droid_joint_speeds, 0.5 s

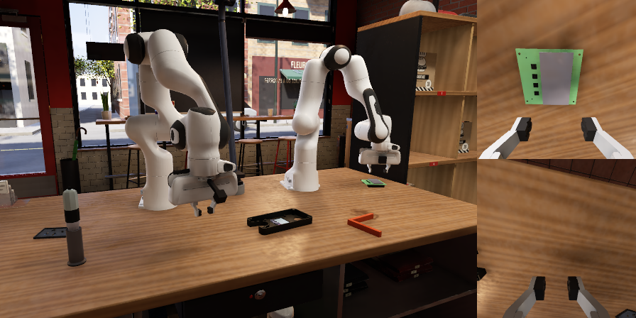R joints -15 13 20 135 -8 34 1, 570 -310 140, -1 -1 -100, 18 -98 1, 26. L joints -44 7 -27 158 11 16 -105, 174 731 86, 0 0 -100, 41 91 0, 60. Camera 1410 -542 451, -91 36 -18, 37 93 0

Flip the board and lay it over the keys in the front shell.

[0.00, 0.00, 0.00, 0.00, 0.00, 0.00, 0.00, 0.67, -0.10, 0.11, 0.09, -0.04, 0.18, -0.04, -0.21, 0.25]
